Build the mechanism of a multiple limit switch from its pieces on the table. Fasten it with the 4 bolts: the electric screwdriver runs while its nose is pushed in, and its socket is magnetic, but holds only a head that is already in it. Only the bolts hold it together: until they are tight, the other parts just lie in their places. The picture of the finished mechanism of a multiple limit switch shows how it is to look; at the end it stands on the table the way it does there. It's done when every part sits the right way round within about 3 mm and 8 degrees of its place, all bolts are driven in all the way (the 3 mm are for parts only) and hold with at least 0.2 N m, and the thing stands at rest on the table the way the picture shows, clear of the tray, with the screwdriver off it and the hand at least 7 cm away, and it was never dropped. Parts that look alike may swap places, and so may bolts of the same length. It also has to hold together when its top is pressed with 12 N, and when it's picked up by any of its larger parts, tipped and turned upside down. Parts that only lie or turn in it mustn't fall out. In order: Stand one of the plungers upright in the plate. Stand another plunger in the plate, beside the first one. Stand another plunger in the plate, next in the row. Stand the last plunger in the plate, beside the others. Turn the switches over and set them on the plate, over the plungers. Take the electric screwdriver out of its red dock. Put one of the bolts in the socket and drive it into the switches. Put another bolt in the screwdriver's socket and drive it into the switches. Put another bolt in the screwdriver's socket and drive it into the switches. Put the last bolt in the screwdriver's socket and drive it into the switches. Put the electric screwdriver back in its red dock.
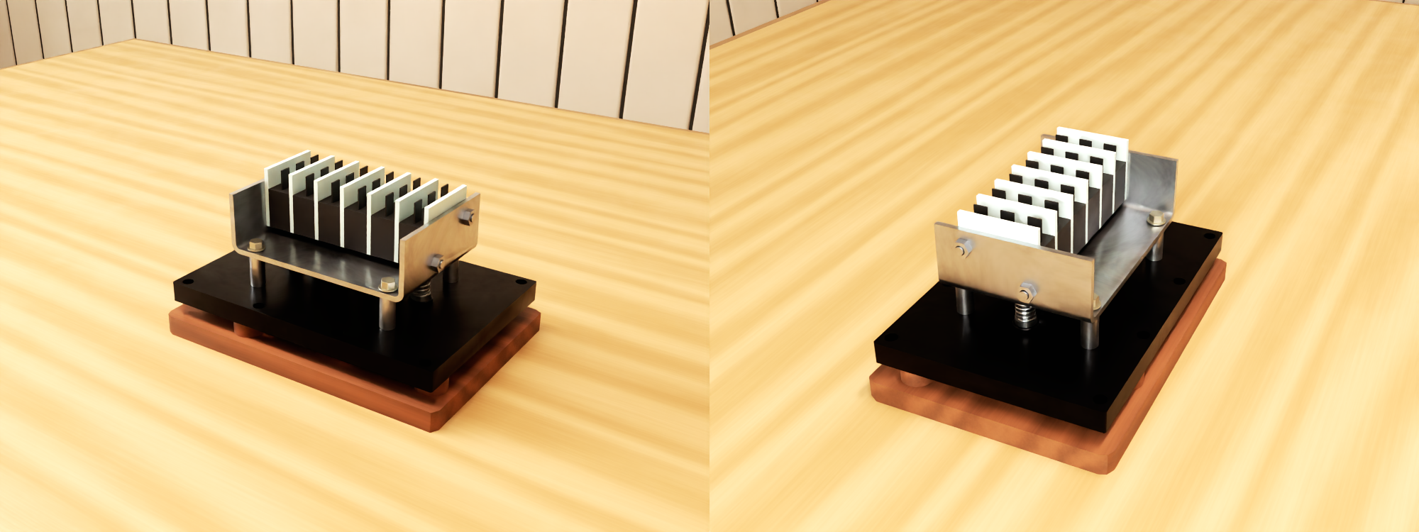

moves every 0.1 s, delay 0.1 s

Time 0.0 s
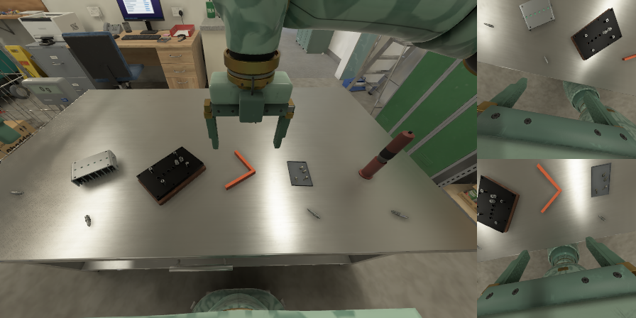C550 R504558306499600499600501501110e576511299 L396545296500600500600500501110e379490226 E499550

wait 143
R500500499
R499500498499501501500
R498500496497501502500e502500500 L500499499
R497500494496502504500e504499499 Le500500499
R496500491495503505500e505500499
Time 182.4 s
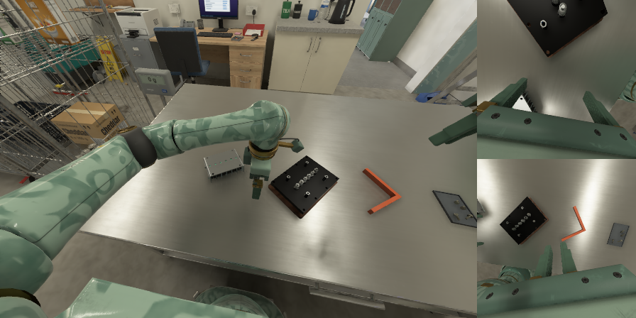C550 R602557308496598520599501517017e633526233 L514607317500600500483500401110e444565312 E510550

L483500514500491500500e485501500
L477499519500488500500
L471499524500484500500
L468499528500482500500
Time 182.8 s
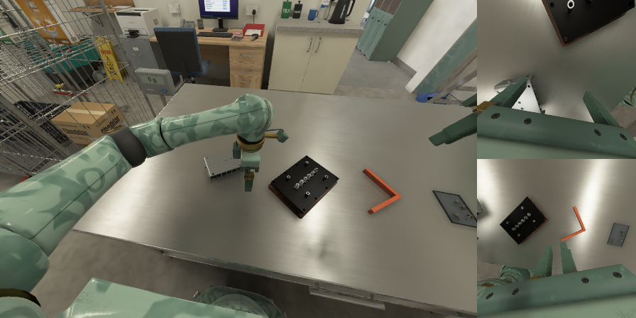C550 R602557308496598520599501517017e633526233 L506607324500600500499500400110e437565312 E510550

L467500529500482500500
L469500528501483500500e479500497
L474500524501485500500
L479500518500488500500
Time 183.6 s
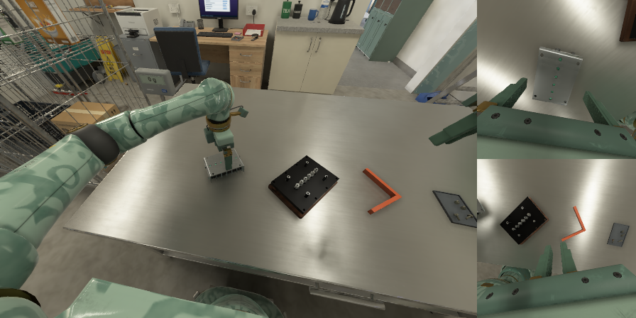C550 R602557308496598520599501517017e633526233 L486607342500600500537500407110e422563311 E510550

hold
hold
hold
L500500500
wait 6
L500501500
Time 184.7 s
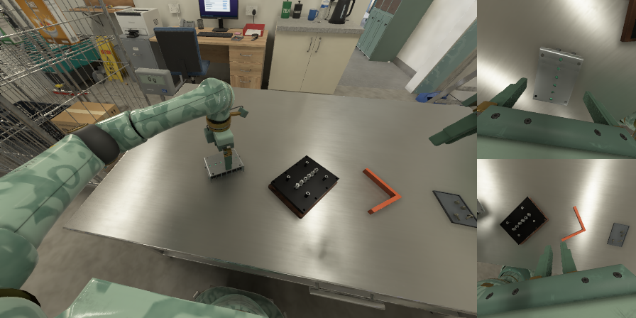C550 R602557308496598520599501517017e633526233 L486607342500600500537500407110e422563311 E510550

L499507500
L499514501
L499520501501500499500
L500520500
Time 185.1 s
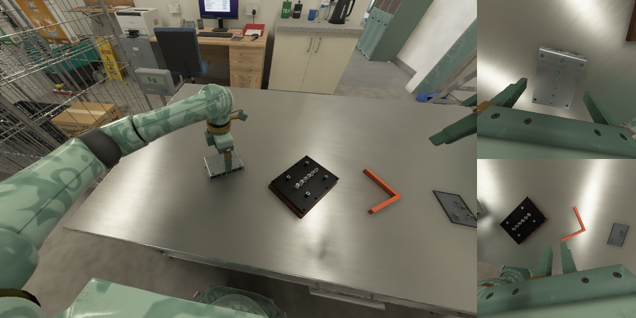C550 R602557308496598520599501517017e633526233 L486611343500600500537500407110e423565310 E510550

L500516500
L500510500
L500504499
hold
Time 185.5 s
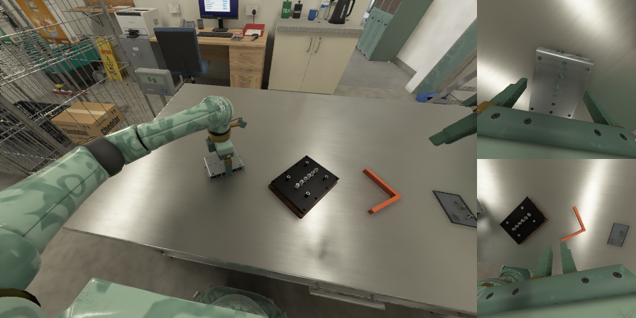C550 R602557308496598520599501517017e633526233 L486618343500600501537500407110e423569308 E510550

hold
L500500500500500500460
L500500500500500500460
L500499499500500500460
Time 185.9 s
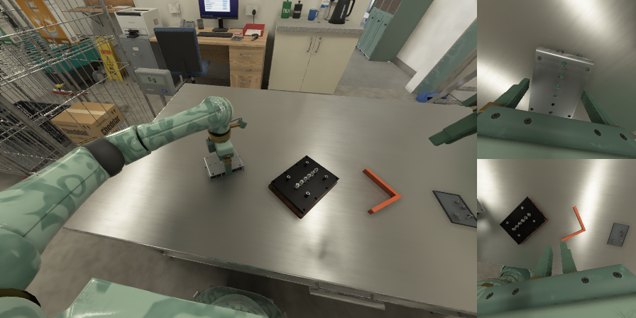C550 R602557308496598520599501517017e633526233 L486618343500600501537500407090e423570308 E510550

L500499499500500500490
L500499499500500500490
L500499499500500500490
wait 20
R498500499500500501540 L500497500
R492502498499500503540 L500491500
R485505496498500506540 L500483498499499499500
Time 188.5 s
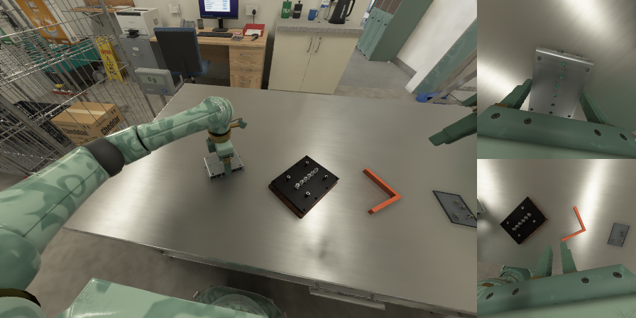C550 R601557308495598520599501517022e633526233 L486618342500600501537500407091e423570308 E510550

R475507494497500510519 L501474493496496495500
R467510493495501514500 L504472488492493491500e491492500
R459512492493502518500 L506478483487488486500
R453513492491502521500 L508484479483484483500
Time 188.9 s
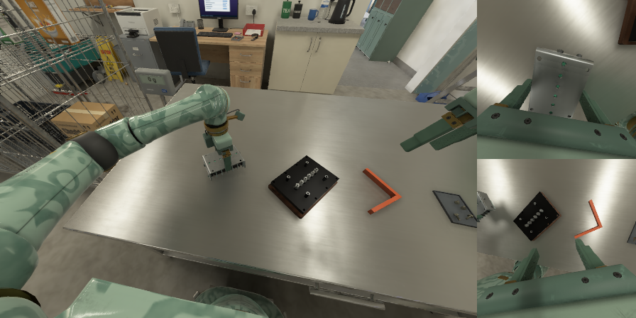C550 R591561306481597515597516516072e633527235 L487609340508600494542492410091e420566309 E510550

R450513492490503524500 L509486477482483482500
R450513492489505525500 L509485477481483483500
R451513491487507526500 L508485476480482484500
R451513491486508526500 L508485477479482484500
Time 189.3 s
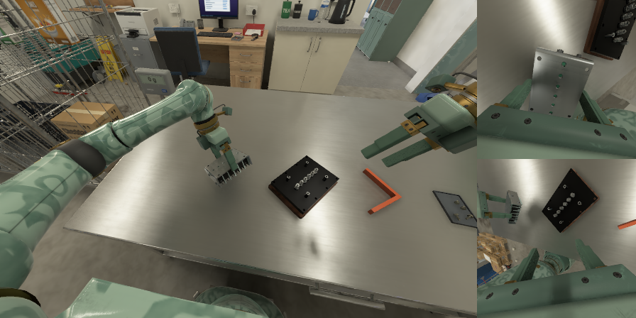C550 R567567303446584502584554503072e633533239 L491603329540587472557453433091e410570303 E510550

R452512492486508526500 L509484477478482485500
R454511493485509526500e499517506 L508483478478482486500
R458510494485511525500 L507483479477483486500
R461509495484512524500e498527503 L507483480476483487500
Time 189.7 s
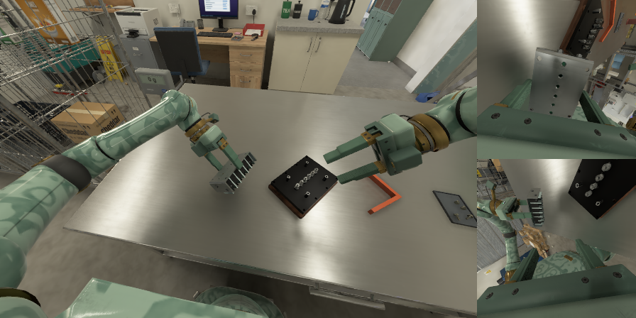C550 R547573300418557495556580478072e632540242 L495597319566565462557424470091e401576296 E510550

R462508495484512523500e497536501 L507483480476483488500
R463508495484513522500e495541499 L507484480476484488500
R465507497483514522500e493544496 L506484481476484488500
R467506497483513521500e490546493 L506483481475485489500
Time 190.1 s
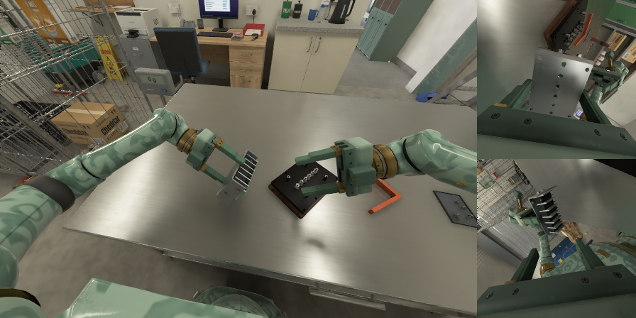C550 R533577299404529500526585454072e631552243 L498592311583541462547412508091e396580289 E510550

R472506498486512517500e488543492 L506484480475486489500
R478505499488511514500e488537491 L505485480476486489500
R484503499491508511500e490530491 L504487483478488491500
R490501499494505507500 L504489487482491493500
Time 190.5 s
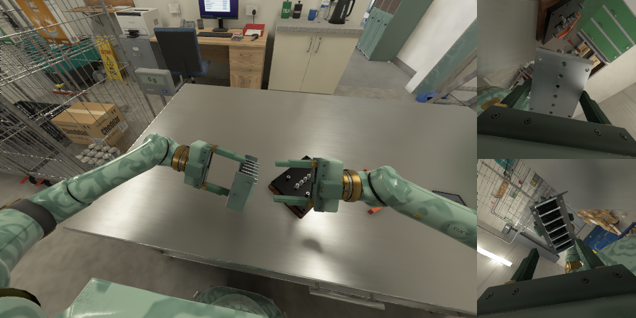C550 R520580299401505514494575434072e626571240 L501586303595514473527418550091e390585277 E510550

R496501500 L503492490487494494500
R498500499500501501500 L502494493492496496500
R499500499 L501496496
L500498498500500498500
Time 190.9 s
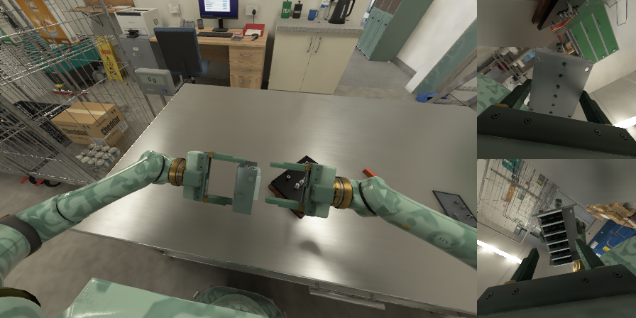C550 R518580298402499519486570430072e624576239 L502582299598502482514429569091e387587271 E510550

hold
hold
hold
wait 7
R497499500e498504500
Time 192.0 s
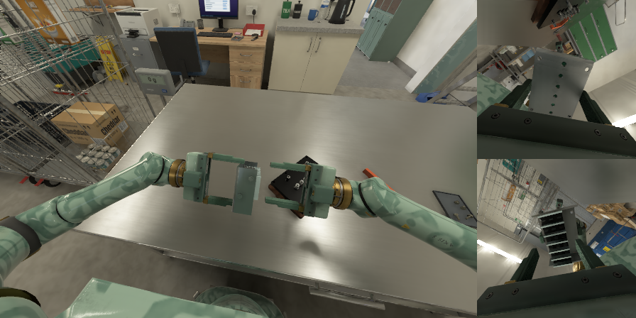C550 R518580298402499519486570430072e624576239 L502582299598501482513429569091e387588270 E510550

R493500501
R487501501e493508507
R482501501500500499500e490511510
R481500502
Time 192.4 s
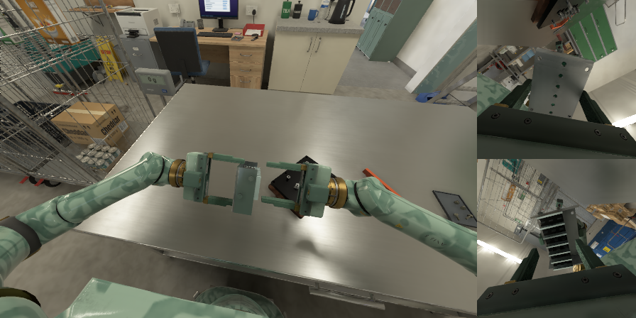C550 R515581299402499519486570430072e622578240 L502582299598501482513429569091e387588270 E510550

R482500503
R486500502
R490499501
R495499501
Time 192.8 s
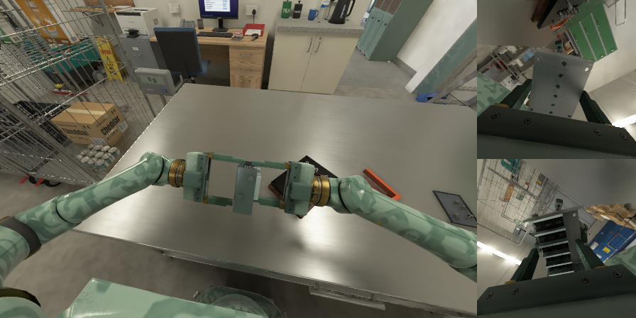C550 R507581300402500519487571430072e618581246 L502582299598501482513429569091e387588270 E510550

hold
hold
R500499499501500500460
R500499499501500500460
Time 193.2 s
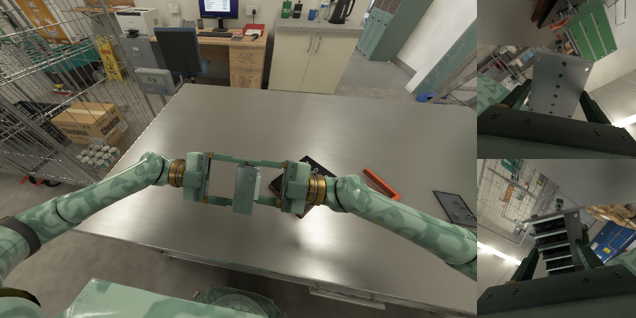C550 R506581301402500519487571431064e617581247 L502582299598501482513429569091e387588270 E510550

R499499499500500500460
R500499499500500500490
R500499499500500500490
R500499499500500500490
hold
L500499499500500499500
hold
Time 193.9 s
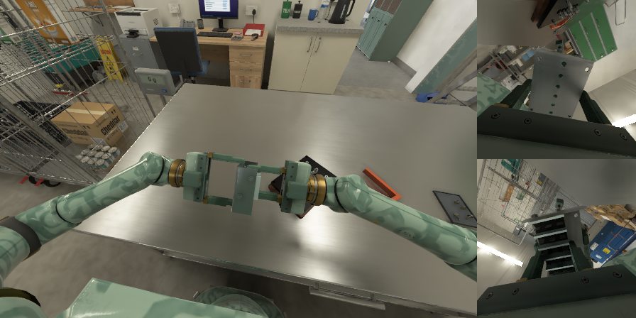C550 R506581301402500519487571431047e617580247 L502582299598501482513429569091e387588270 E510550

hold
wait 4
L500499499500500500519
hold
hold
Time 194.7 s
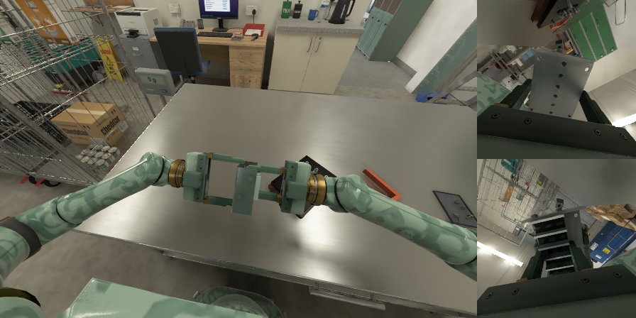C550 R506581301402500519487571431047e617580247 L502582298598501482513429569091e387588270 E510550

hold
hold
L497499500
L492499501
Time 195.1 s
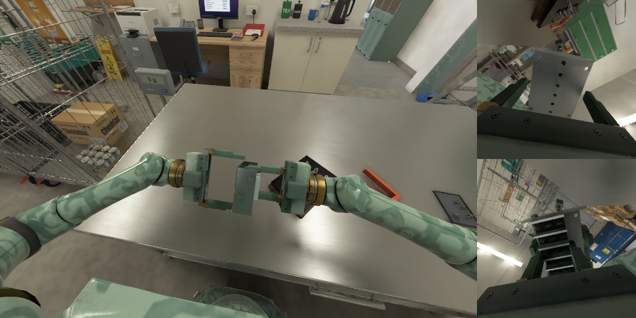C550 R506581301402501519487571431047e617580247 L502582298598500482513429569110e387588270 E510550

L486500501
L482501501
L483500502
L487499502
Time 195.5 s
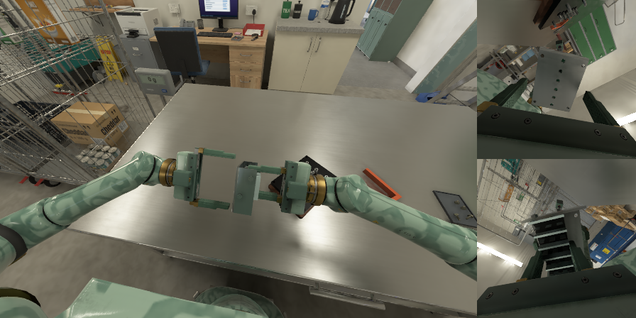C550 R506581301402501519487571431047e617580247 L495582299598500482513429569110e384586267 E510550

L492500501
hold
hold
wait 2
L500499499
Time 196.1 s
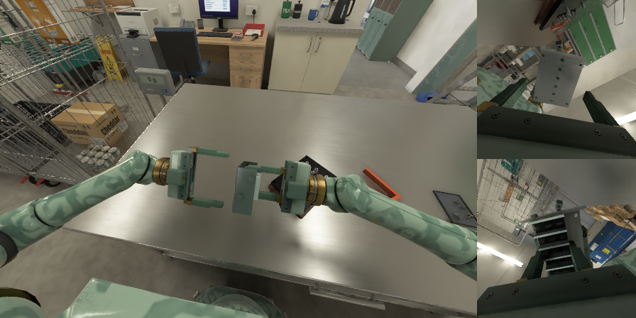C550 R506581301402501519487571431047e617580247 L492582300598500482513429569110e382584266 E510550

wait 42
R503499499 L502496499502501501500
R509499498499500500500 L504491499505504502500
R516501501496501496500 L506484498509507504500
R522504506492502491500 L507477497514510506500
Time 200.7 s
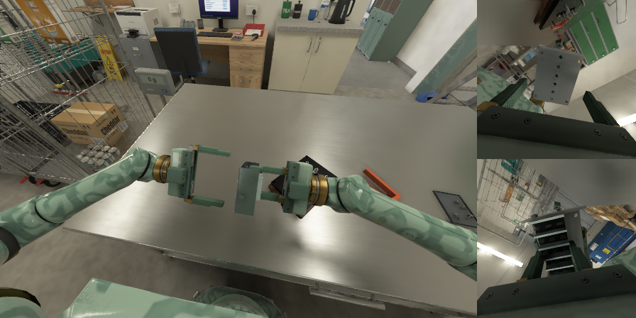C550 R508581300402502519488570429047e620577246 L494580300597504478518426565110e383582271 E510550

R526508510488502485500 L506476497518512509500
R529510513486502479500e516449511 L503477499522514511500
R531511515486502476500 L499480502524515512500
R532511514487501474500 L495484506524514513500
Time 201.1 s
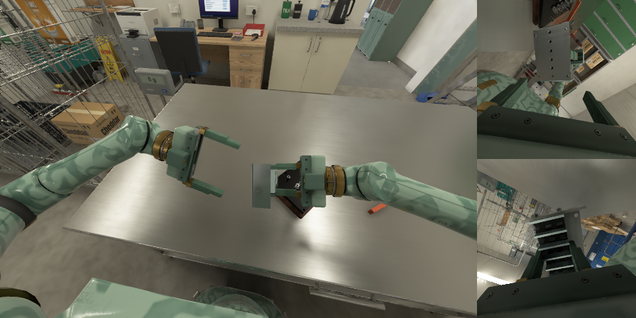C550 R518585304406527519501559419047e626562249 L496571299591522465536416540110e386576282 E510550

R533511513490499473500 L489487511524513515500
R533510513492497473500 L483490516524513516500
R533509512493496472500 L477491521524512517500
R533508511495495471500 L471492527524510518500
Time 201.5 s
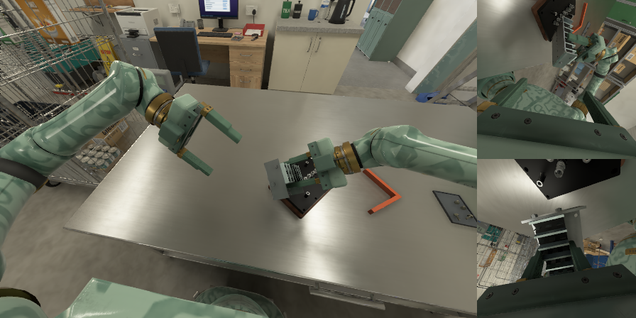C550 R533591310425566510522539411047e626545255 L491565305575554462558419499110e391563295 E510550

R533508511497494471500 L466493530523509518500
R533507511499492472500 L462493531521507517500
R532507511500491472500 L458492530519505517500
R530507511502490473500e480478519 L456492528518504516500
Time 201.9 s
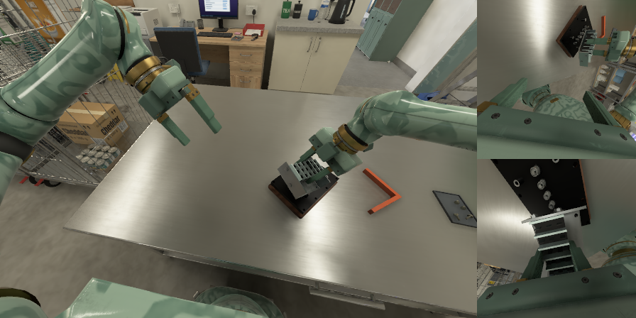C550 R548596315461592500543519412047e619533264 L477562318552582477574443465110e392549299 E510550

R526508511502490476500 L454492526516503515500
R521511509502491481500 L453492523514501514500
R513512506502494488500 L453493520513500514500
R504512501 L453494516513500513500e487494487
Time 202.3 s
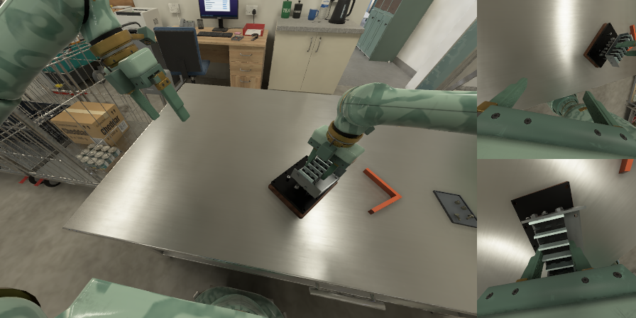C550 R560600320496600500559502419047e612526271 L457558330531595497582471451110e387540296 E510550

R499508499 L455497513511499511500
L459501510508499509500
R499498499 L467503507506499507500
L477504504504499505500
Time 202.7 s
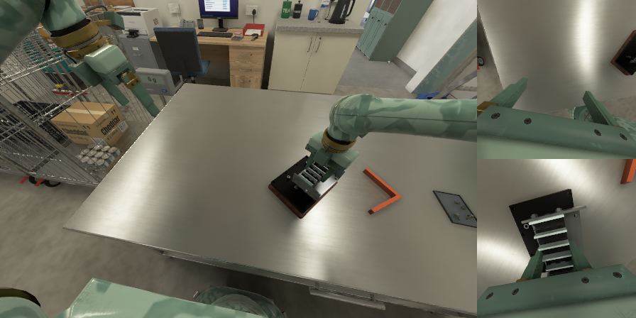C550 R561605321500600501560500420047e611528273 L436557338514598515586495449110e379539288 E510550

L487503501502499503500
hold
L499499499
L500499499
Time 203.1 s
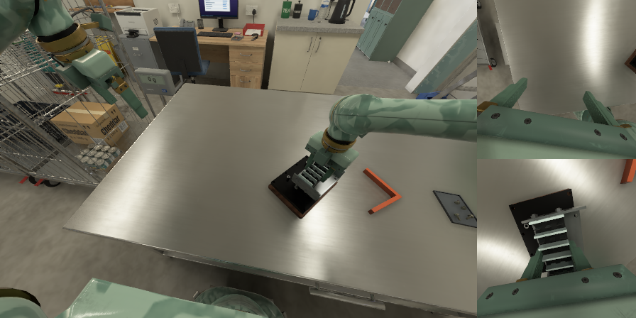C550 R561605321500600501560500420047e611528273 L431558339510598518586500449110e378539287 E510550

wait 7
R499497500
R496497503
R494497506
R492497508
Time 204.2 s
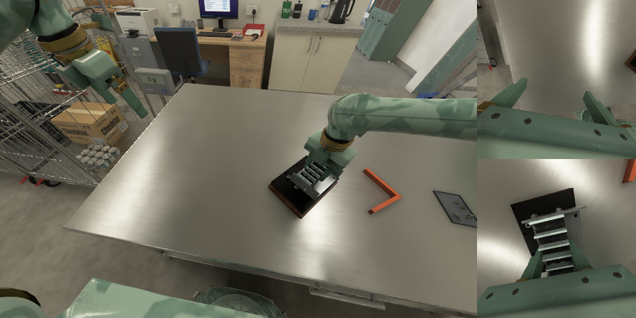C550 R560605322500600500560500420047e610529273 L431558339510598518586500449110e378539287 E510550

R492498508
R494500506499499501500
R497501503
hold
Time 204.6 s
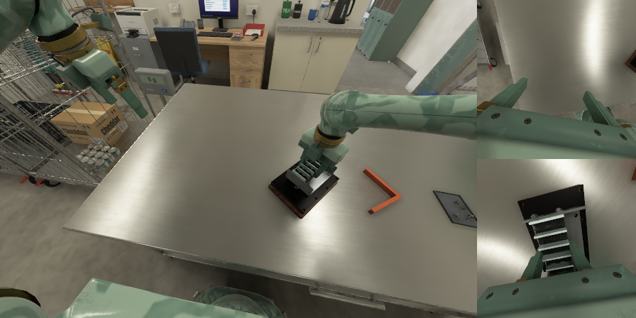C550 R557606325499600499561500421047e606530277 L431558339510598518586500449110e378539287 E510550

hold
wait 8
R500498499
R500499499
R500500500501501500500
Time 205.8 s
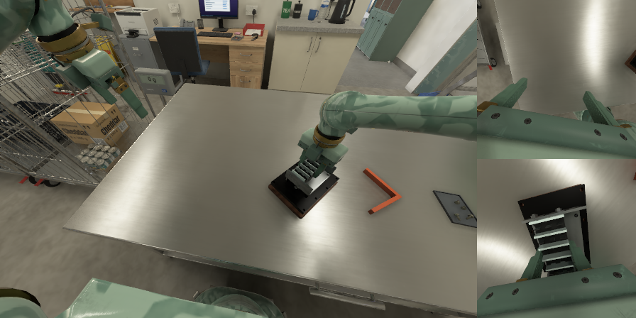C550 R557606325499600499561500421047e606530277 L431558339510598518586500449110e378539287 E510550

R500499500
R500499499
R500499499
R500499499
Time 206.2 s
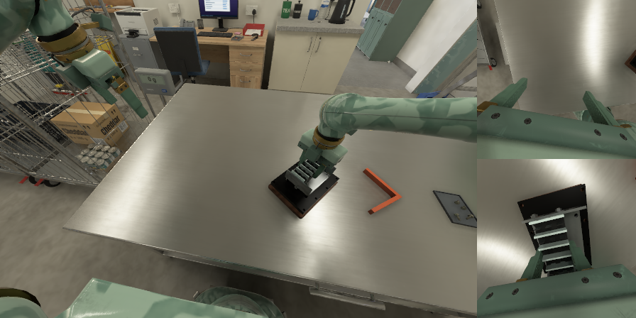C550 R557607326499600500560501420047e607530277 L431558339510598518586500449110e378539287 E510550

R500500499500499500500
R500500499
R500500499500501500500
R500501499
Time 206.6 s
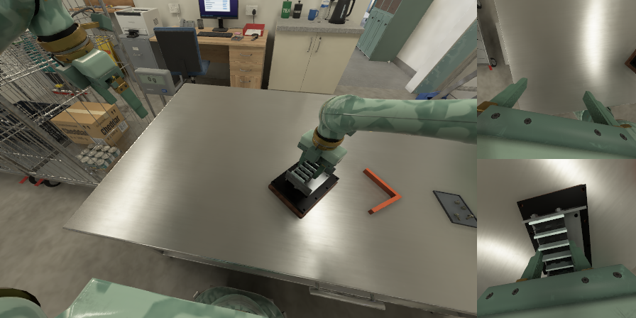C550 R557608326500600500561501421047e607531277 L431558339510598518586500449110e378539287 E510550

R500502499500500500500
hold
R500503499
hold
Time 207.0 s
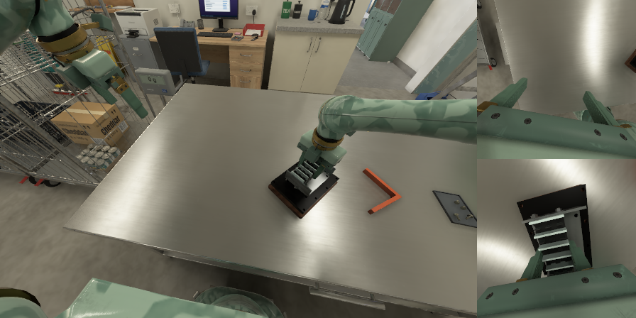C550 R557608326500600501560501420047e606531277 L431558339510598518586500449110e378539287 E510550

hold
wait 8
R500503499500500500515
R500503499500500500513
hold
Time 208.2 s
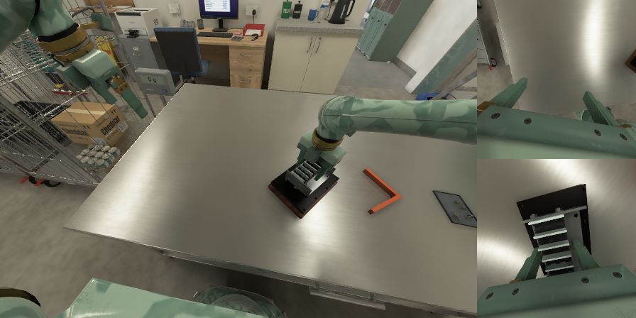C550 R557608326500600501560500420062e606531277 L431558339510598518586500449110e378539287 E510550

R499496499
R499489499
R500482500
R501476500
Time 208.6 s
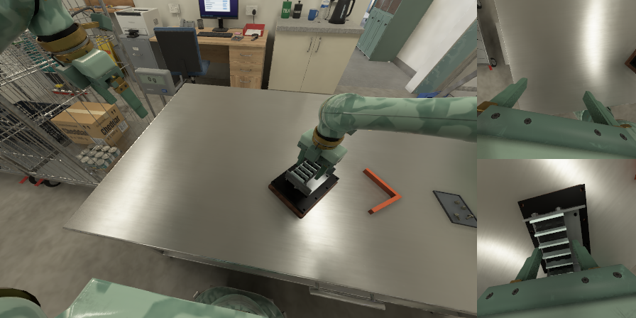C550 R557605326500600501560501420060e606530277 L431558339510598518586500449110e378539287 E510550

R501476499
R500480499
R500488500
hold
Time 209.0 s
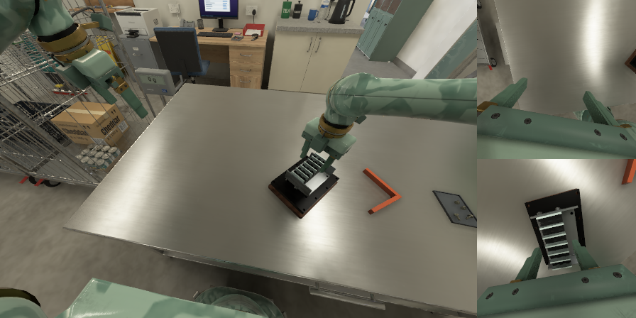C550 R557596326500600501561501420060e607525275 L431558339510598518586500449110e378539287 E510550

hold
R500500499
hold
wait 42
R500496499 L500495500
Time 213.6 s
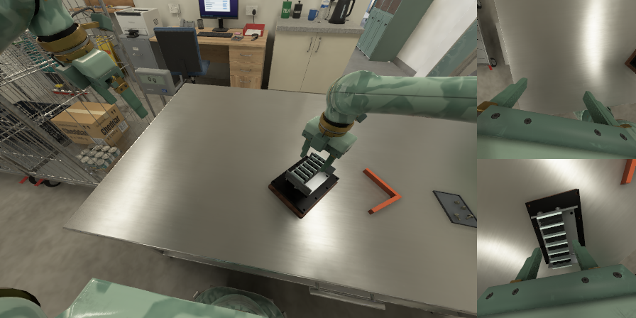C550 R557596326500600501560501420060e607524275 L431558339510598518586500449110e378539287 E510550

R500490499 L500489500501500500500e500485497
R501483499 L500483499e499475493
R500477498 L499476498e500470492
R499474498e496477494 L500474498e501468493
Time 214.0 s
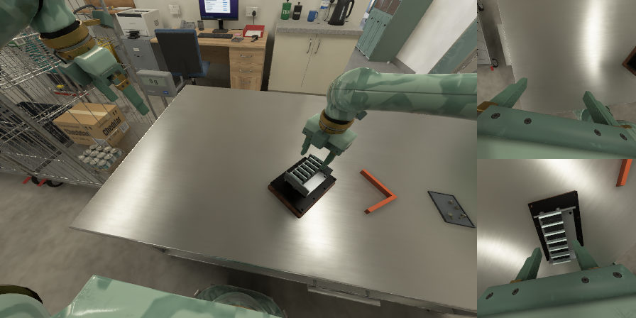C550 R558596329500600501560501420060e606524277 L431557342510598519586500449110e379536288 E510550

R500471500e495474493 L500471500e501465493
R500469500e495470493 L500468500e502463493
R500467499501500500500e494469492 L500466499e502462493
R500466499e494469493 L500466499e503462494
